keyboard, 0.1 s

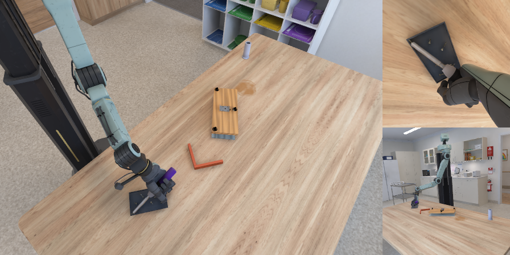R -74 895 367, 70 43 -57, -3 82 58, 0, tips 44 76 123, 27 49 77, 7 48 77, -13 45 71. Base. Camera 945, 0 78 63, 100 0 0

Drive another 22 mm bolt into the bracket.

> a1 r5 s3 k2 e2 l2
